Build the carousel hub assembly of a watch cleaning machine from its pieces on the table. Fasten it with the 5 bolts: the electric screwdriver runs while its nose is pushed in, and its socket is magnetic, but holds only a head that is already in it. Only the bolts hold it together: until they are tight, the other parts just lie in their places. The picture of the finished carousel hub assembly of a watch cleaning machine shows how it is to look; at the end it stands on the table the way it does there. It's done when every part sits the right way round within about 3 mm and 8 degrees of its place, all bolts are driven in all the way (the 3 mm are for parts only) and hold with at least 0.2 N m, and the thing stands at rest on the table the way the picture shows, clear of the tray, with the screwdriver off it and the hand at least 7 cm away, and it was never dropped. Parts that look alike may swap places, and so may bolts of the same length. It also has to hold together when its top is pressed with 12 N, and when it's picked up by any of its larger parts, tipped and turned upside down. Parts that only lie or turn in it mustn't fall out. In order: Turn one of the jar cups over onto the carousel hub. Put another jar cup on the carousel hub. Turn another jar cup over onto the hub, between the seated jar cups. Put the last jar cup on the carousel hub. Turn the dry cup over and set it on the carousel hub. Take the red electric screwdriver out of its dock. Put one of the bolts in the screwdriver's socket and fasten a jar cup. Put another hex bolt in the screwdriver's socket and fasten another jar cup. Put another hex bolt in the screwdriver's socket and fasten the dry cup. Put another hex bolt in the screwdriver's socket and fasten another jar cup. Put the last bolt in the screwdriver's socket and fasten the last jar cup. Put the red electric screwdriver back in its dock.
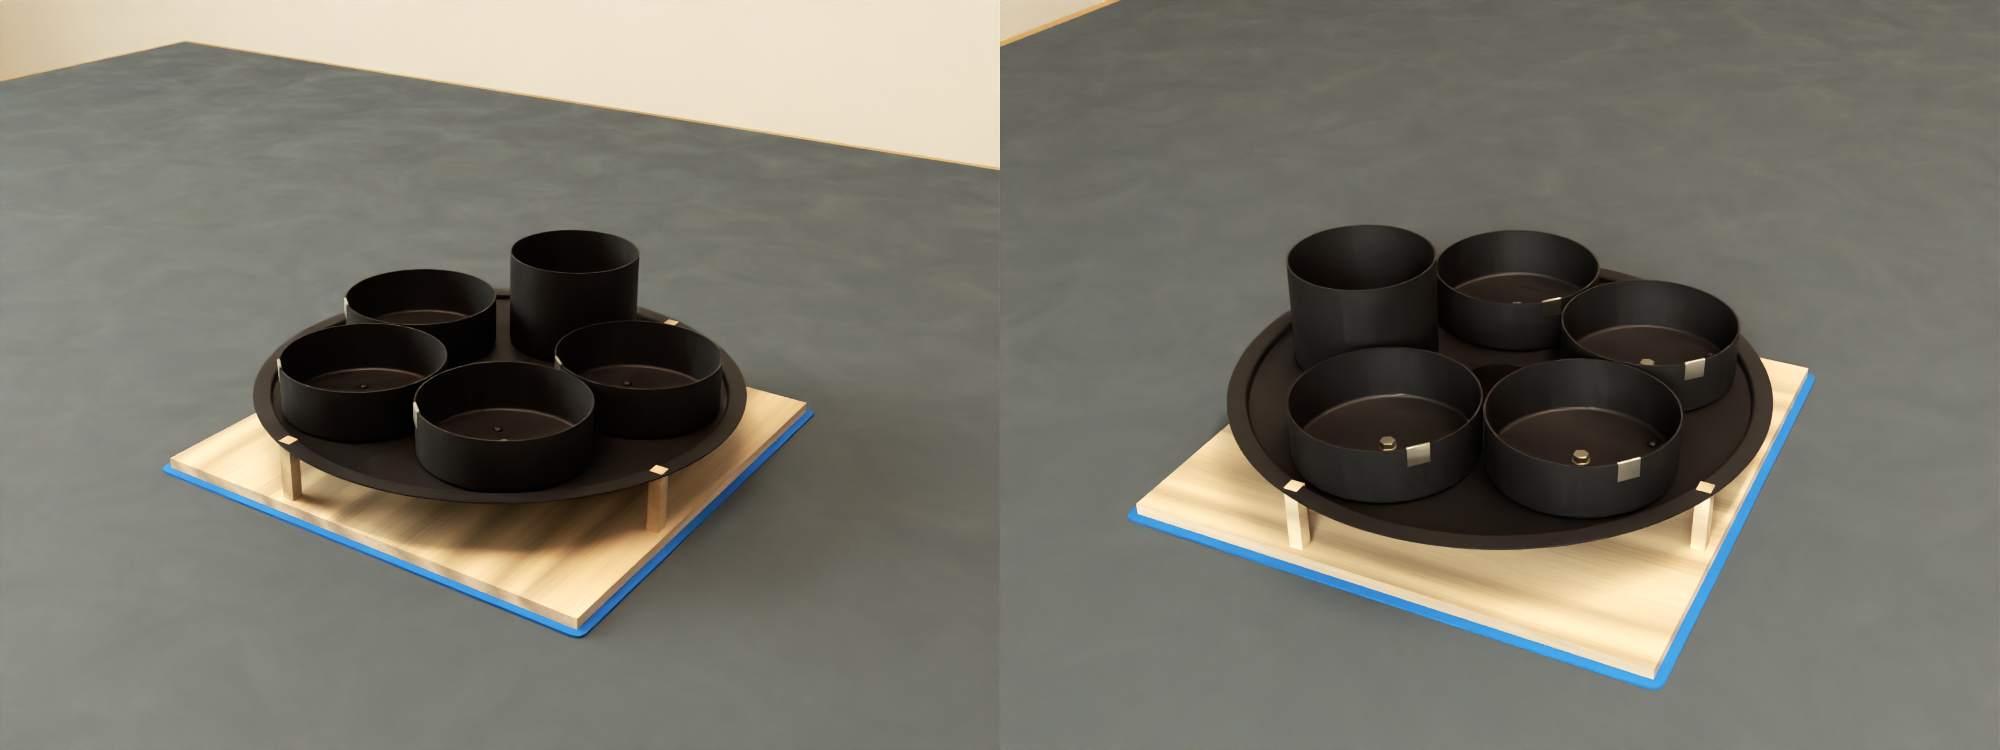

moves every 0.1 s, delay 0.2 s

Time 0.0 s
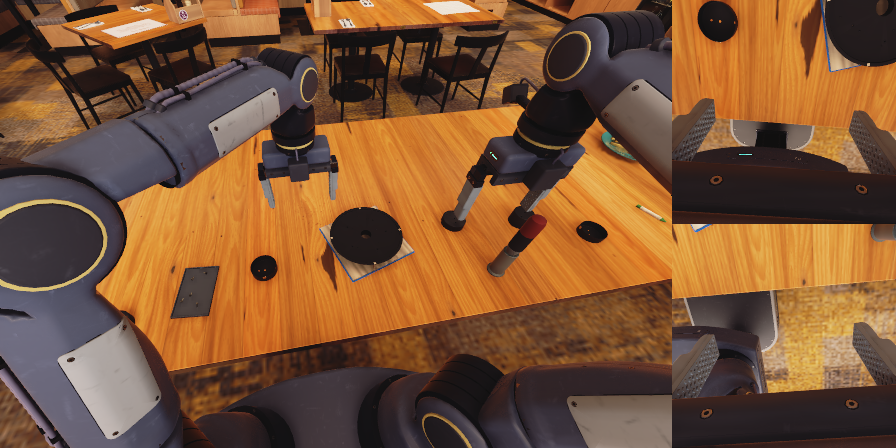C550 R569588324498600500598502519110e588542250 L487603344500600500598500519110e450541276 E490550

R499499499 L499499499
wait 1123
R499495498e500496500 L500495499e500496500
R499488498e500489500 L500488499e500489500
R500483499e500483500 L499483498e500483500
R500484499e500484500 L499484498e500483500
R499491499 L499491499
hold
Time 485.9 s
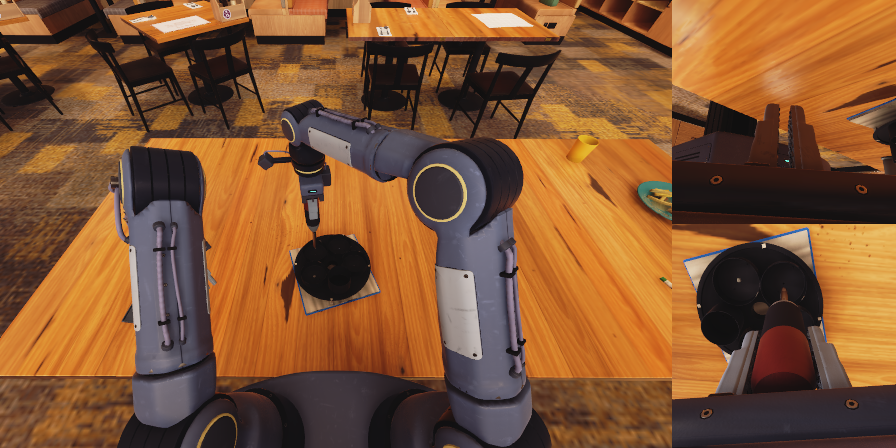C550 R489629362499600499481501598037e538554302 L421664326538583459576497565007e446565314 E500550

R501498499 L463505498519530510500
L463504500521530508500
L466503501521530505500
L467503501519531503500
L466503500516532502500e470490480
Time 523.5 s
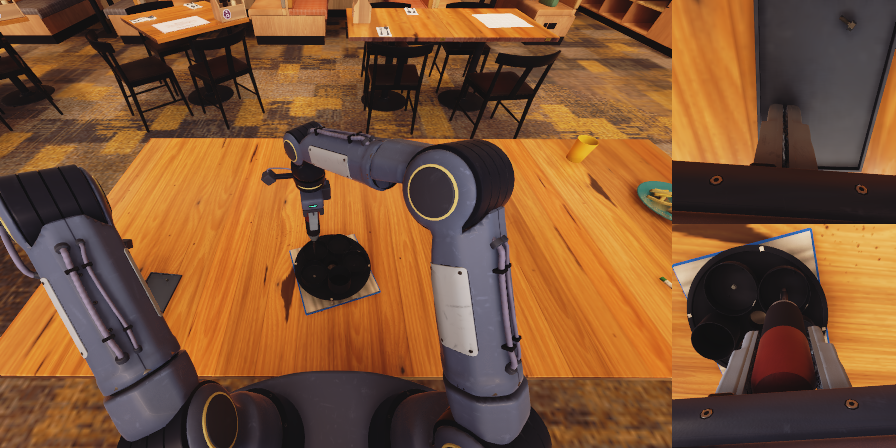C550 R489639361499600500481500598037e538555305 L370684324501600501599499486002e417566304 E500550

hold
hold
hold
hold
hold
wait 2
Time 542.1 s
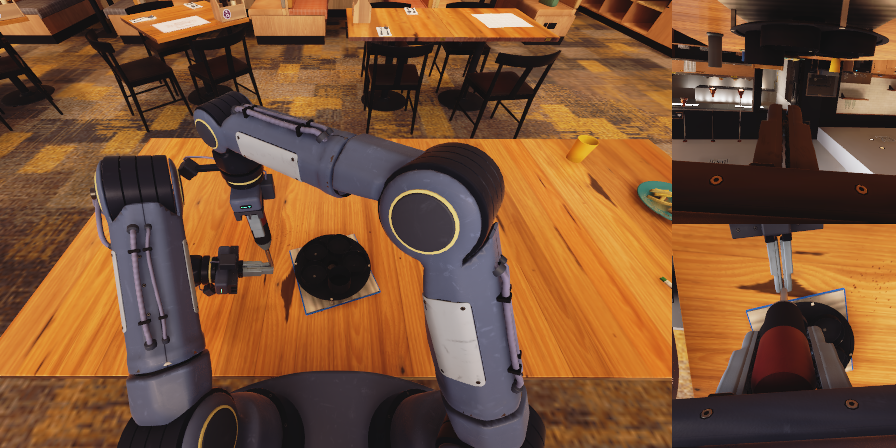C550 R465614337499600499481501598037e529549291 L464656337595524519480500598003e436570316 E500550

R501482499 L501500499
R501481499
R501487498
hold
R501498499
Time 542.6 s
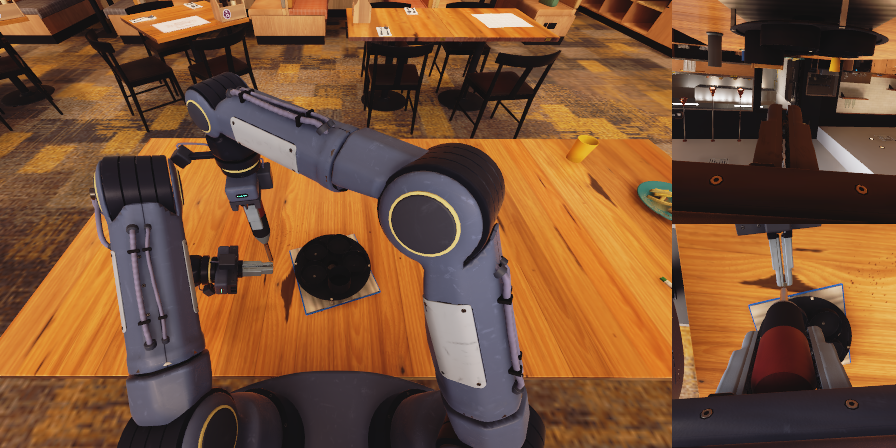C550 R465607337499600499481501598037e528548291 L464656337595524519480500598002e436570316 E500550

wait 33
L501499499500500500490
L501499499500500502500
L501499499499500504500
L501499498499500507500
L500499498499500509500
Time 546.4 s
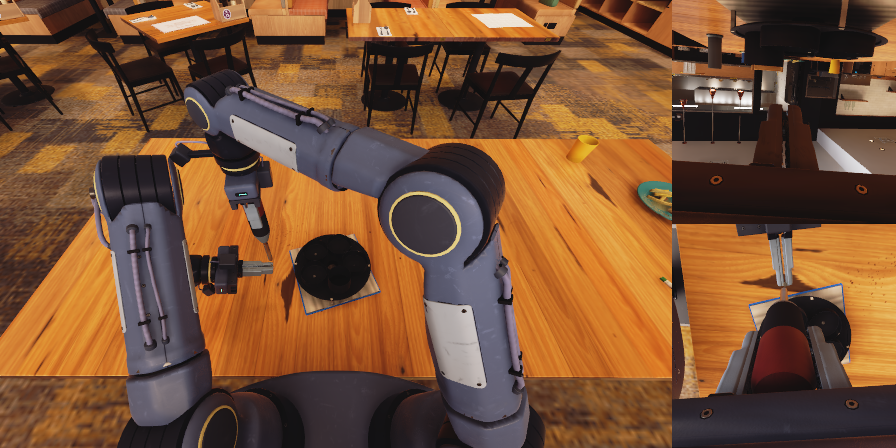C550 R465607337499600499481501598037e529548291 L464656337594528519480500598002e437569316 E500550

R501501499 L500498499499500509500
R500504499 L500499499499500507500
R500509499e497500499 L500500499499500504500
R501512499
R501511499
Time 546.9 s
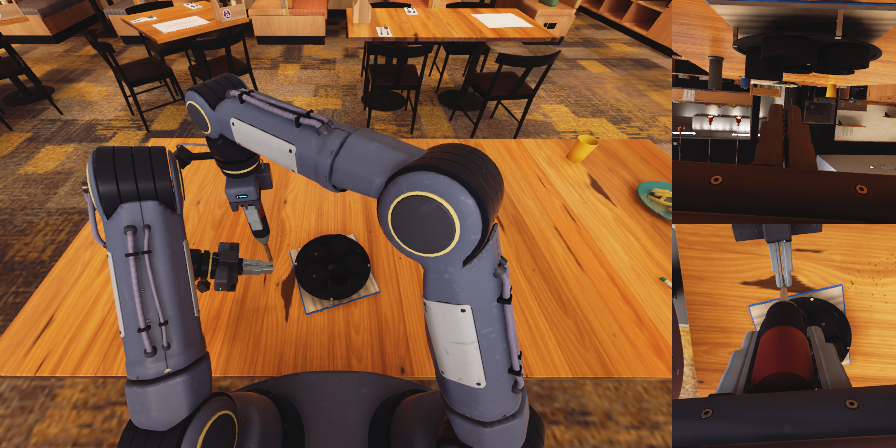C550 R465610337499600499481501598037e528549291 L463656337590539518480500598002e441563312 E500550

R501506499
R501504499 L500498499
R501503499
R501503499
R502504499
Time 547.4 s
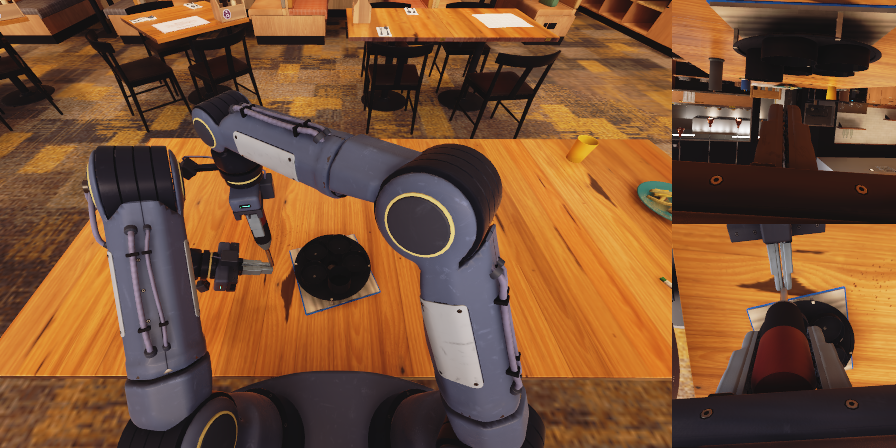C550 R464614337499600499481501598037e528549291 L463656337590539518480500598002e441563312 E500550

R502505499
R501504499
R501503499
R502503499
hold
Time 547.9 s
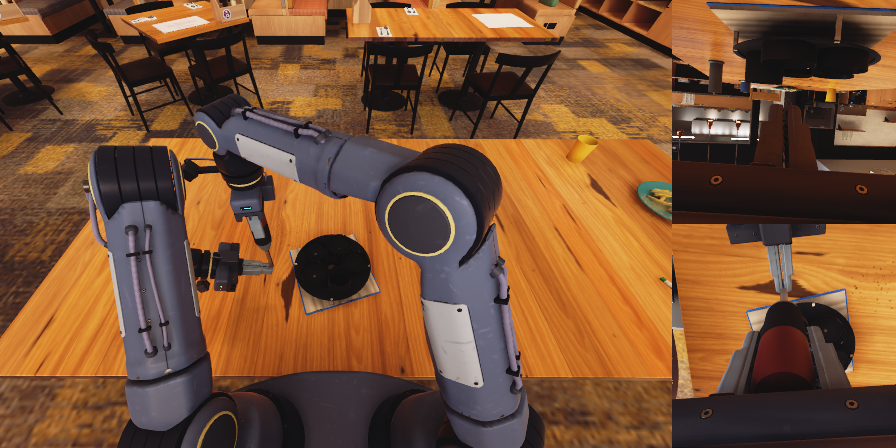C550 R464616337499600499481501598037e528549291 L463657337590540518480500598002e441563312 E500550

L501497499
hold
hold
R501500499
R501499499
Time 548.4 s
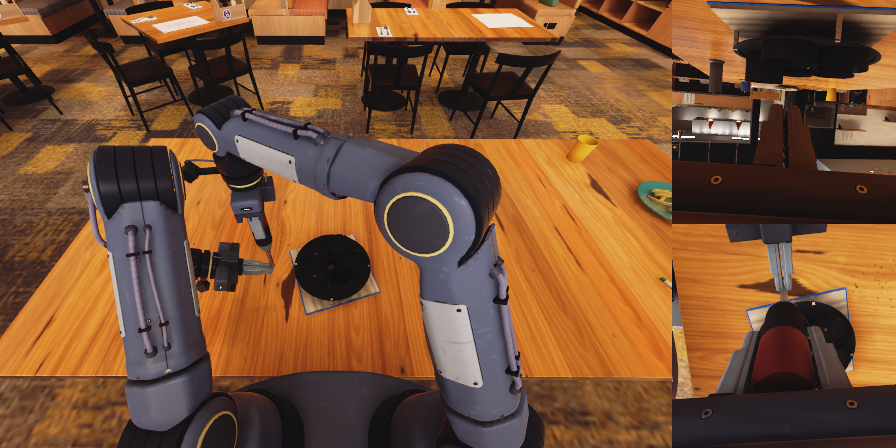C550 R465616337500600499481501598037e528549291 L463656337590540518481500598001e441563312 E500550

R499497498
L502499499
R501498499500500500500 L501499499500500500500
hold
hold
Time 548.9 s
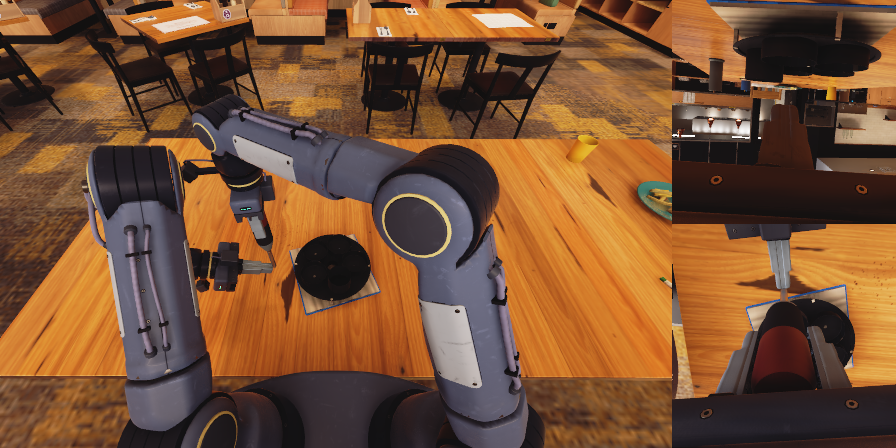C550 R465616337501600499481501598037e527549291 L463656336590539518481500598000e441563312 E500550

hold
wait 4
L501500499500500500514
L501500499500500500509
hold
hold
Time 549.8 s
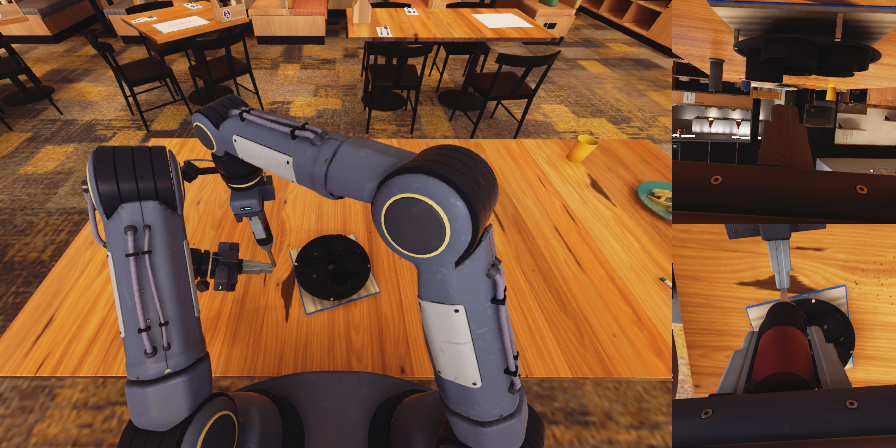C550 R465616337501600499481501598037e527549291 L463656337590539518481500598006e441563312 E500550

hold
hold
hold
R501496499
R501492499
R502487499
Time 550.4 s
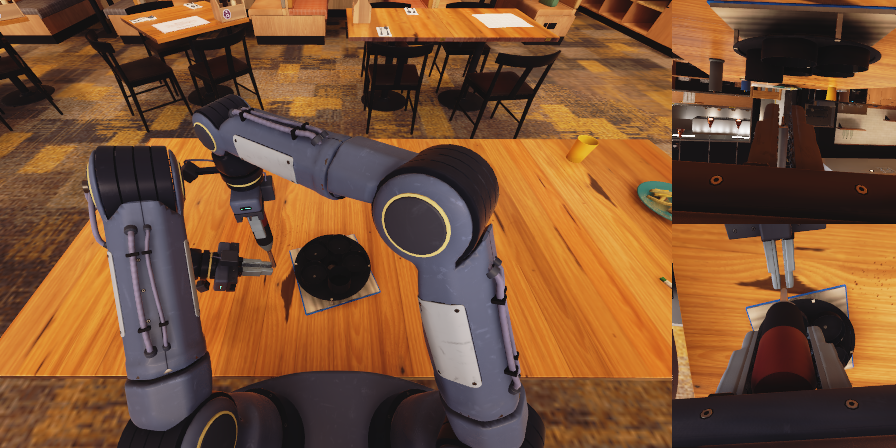C550 R465616337501600499481501598037e527549291 L463656337590539518481500598008e441563312 E500550

R502484499
R501487499
hold
hold
hold
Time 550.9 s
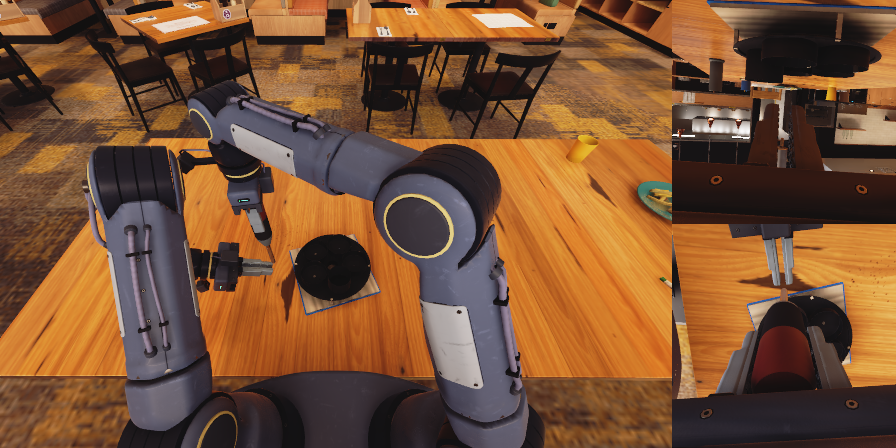C550 R465610337501600499481501598037e527549291 L463656337590539518481500598008e441563312 E500550

hold
hold
hold
hold
hold
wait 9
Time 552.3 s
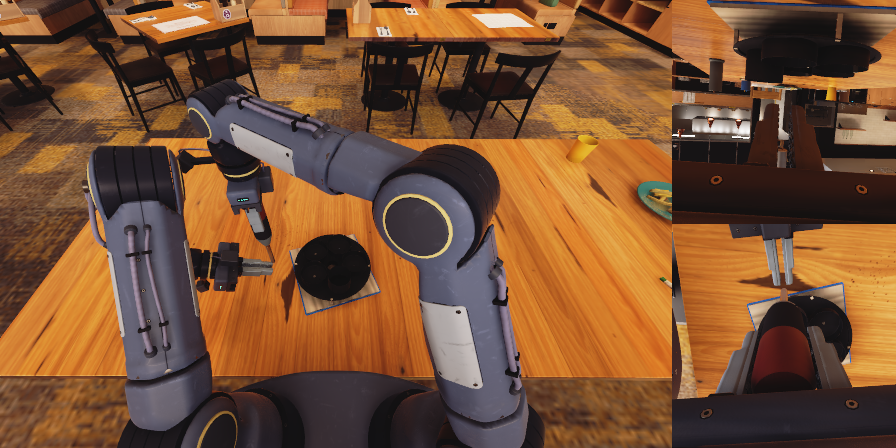C550 R465611337501600499481501598037e527549291 L463656337590539518481500598008e441563312 E500550

hold
hold
hold
hold
hold
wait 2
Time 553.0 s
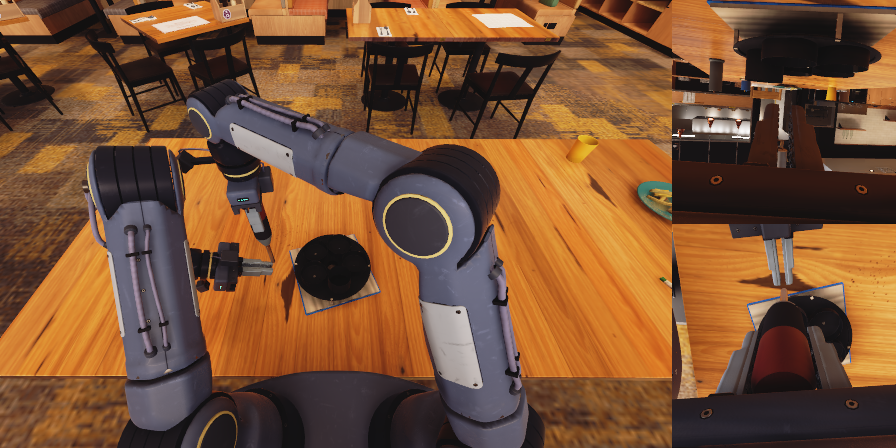C550 R465611337501600499481501598037e527549291 L463656337590539518481500598008e441563312 E500550

hold
hold
hold
hold
hold
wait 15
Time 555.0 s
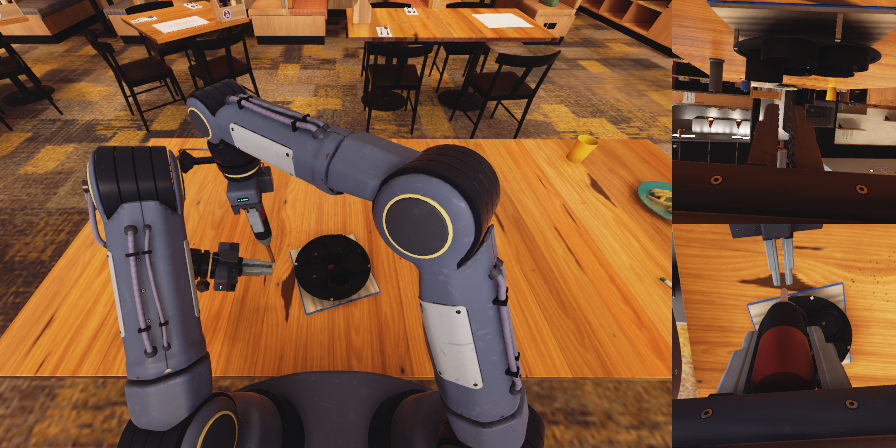C550 R465611337501600499481501598037e527549291 L463656337590539518481500598008e441563312 E500550

hold
hold
hold
hold
hold
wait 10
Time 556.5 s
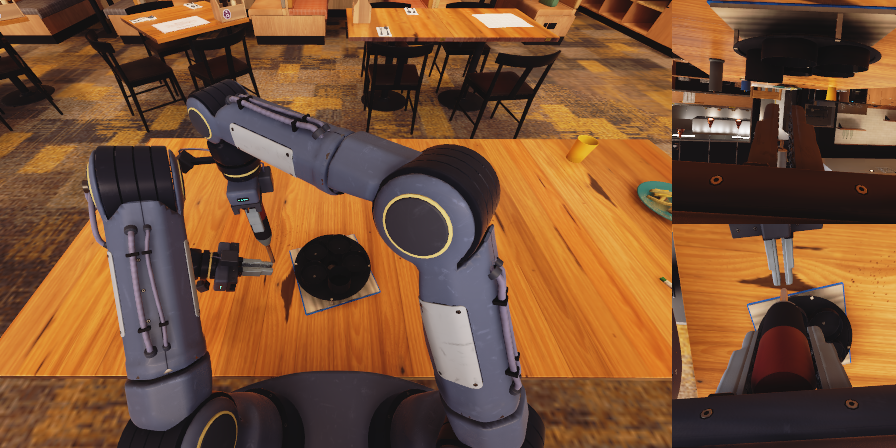C550 R465611337501600499481501598037e527549291 L463656337590539518481500598008e441563312 E500550

hold
hold
hold
hold
hold
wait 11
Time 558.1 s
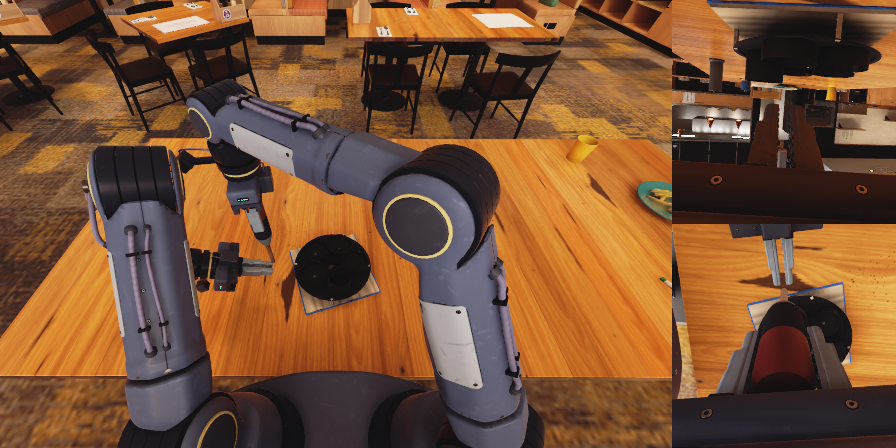C550 R465611337501600499481501598037e527549291 L463656337590539518481500598008e441563312 E500550

hold
hold
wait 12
R505499498 L500499499
R511500498 L499498499
R521501499 L496498498
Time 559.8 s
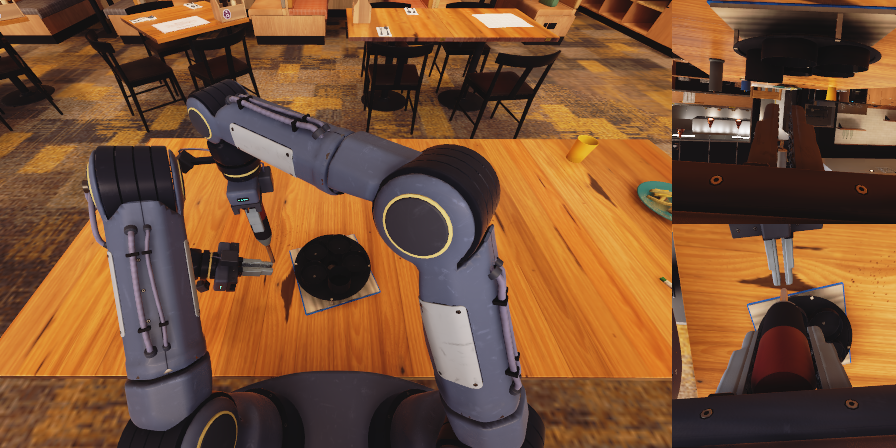C550 R465611337501600499481501598037e528549290 L463656336590539518481500598008e441563312 E500550

R531502500500500501500 L494499498
R540502499 L491500497500502502500
R547502498 L487501496500505503500
R549502497 L481502495501509505500
R548503498500500500500 L475505493501513508500
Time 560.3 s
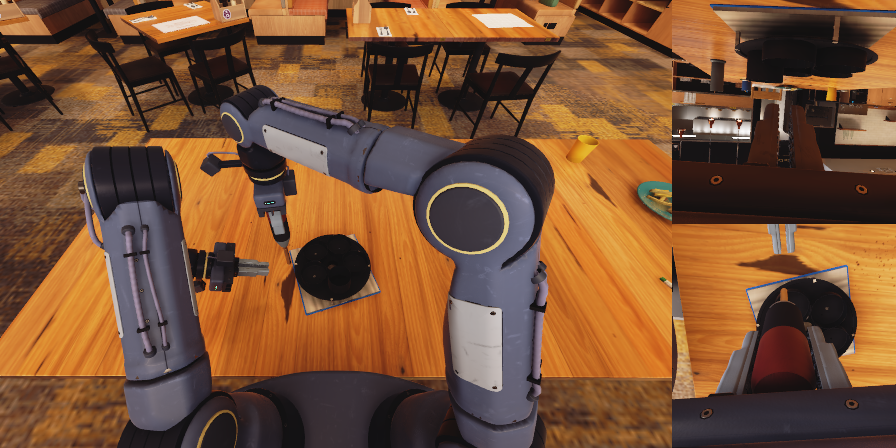C550 R480613337500600499481501598037e542543287 L460656336590541516482500598008e439564312 E500550

R545504499500500501500 L469506491501519512500e504505505
R541507500 L464506489501524516500
R532513500 L460506488503528517500
R522520499 L456507487505530517500
R512523499 L454508488507530517500e509504505
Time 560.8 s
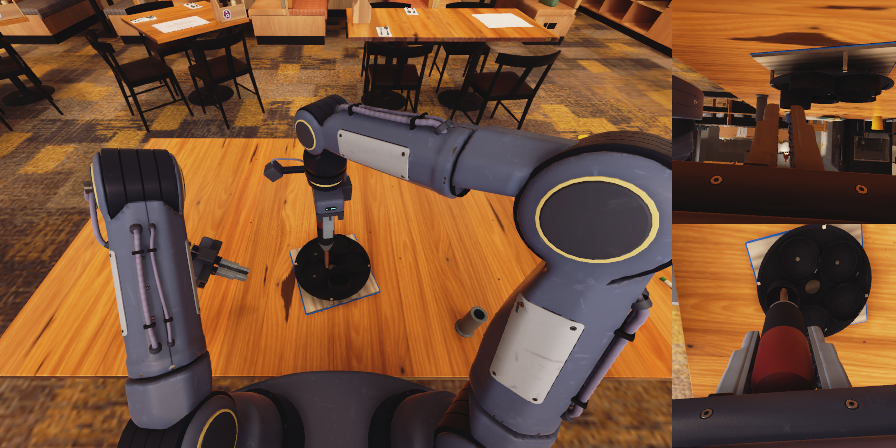C550 R503617338498600500481500598036e557539282 L444659331581558489515498599008e440566314 E500550

R505522499 L454508490509530517500
R501517499 L455507491510531516500
R500511498 L454506492512530515500
R500506498 L453506493514530514500
L455506494515530512500e501491492
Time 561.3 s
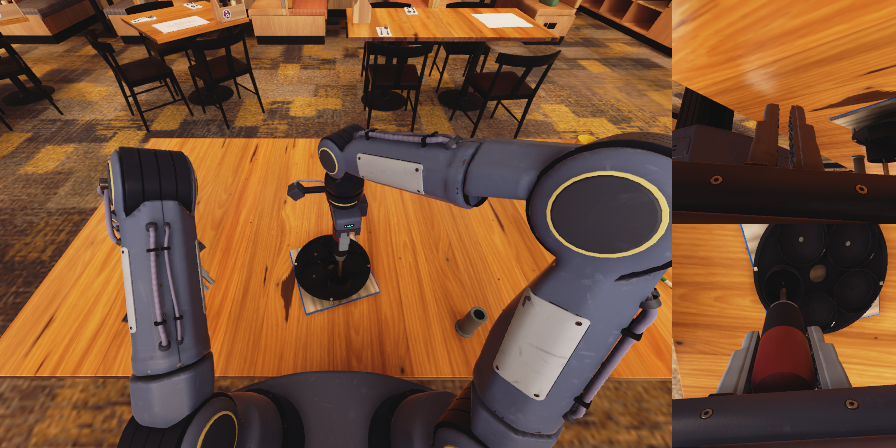C550 R507628338499600500482500598037e557540284 L419664326545582464565497576008e443565314 E500550

L456506496516531510500
L457506497517531508500
L456506497518531506500
L458505497518530505500
L461506497516527503500
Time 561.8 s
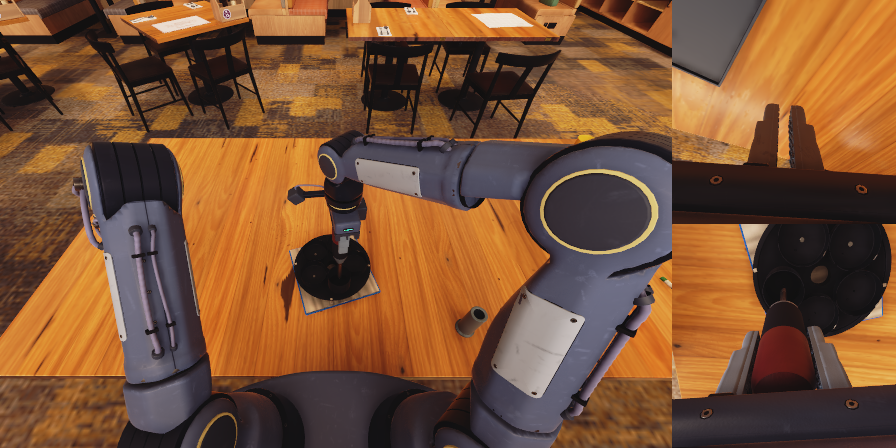C550 R507629338499600499482500598037e557540284 L395667323511596475596497529008e438558307 E500550

L465507498514525502500
L471511498511520501500
L479513499508515500500e477506495
L486514499505510500500
L493513498502505500500
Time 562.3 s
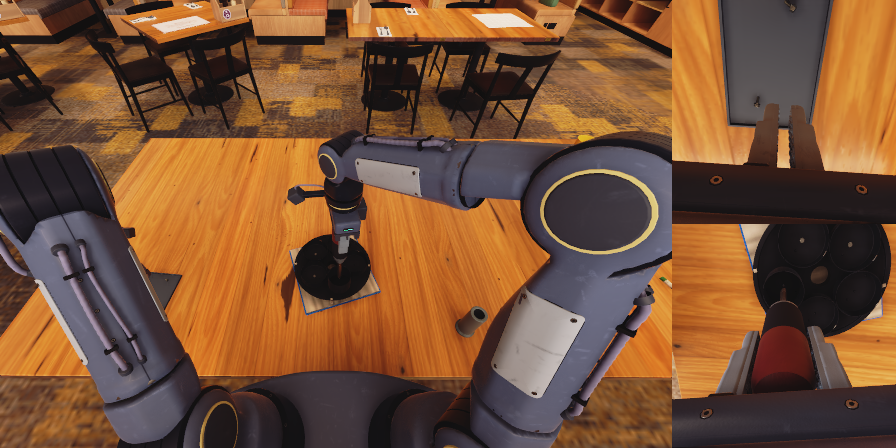C550 R507629338499600499482500598037e557540285 L377672322501600497599499485008e423557299 E500550

R502498499 L498511498501502500500
L499507499
L501504499
hold
L501499499
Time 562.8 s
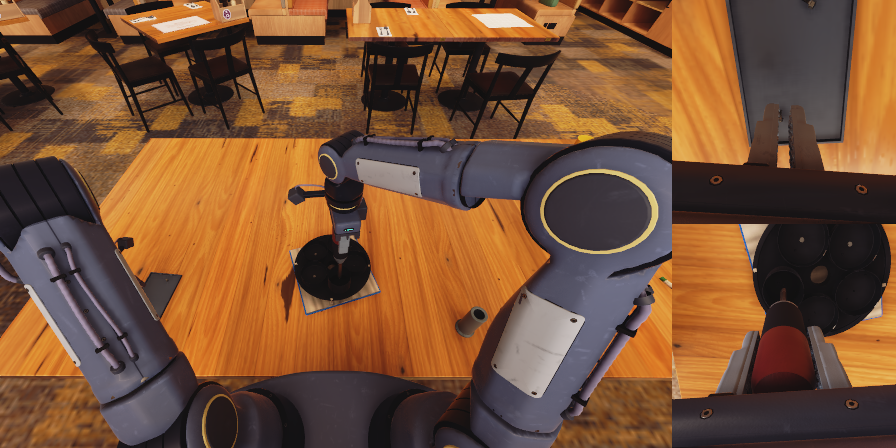C550 R507629338499600499482500598037e557540285 L373678322501600501598499478008e419560300 E500550

hold
hold
hold
hold
hold
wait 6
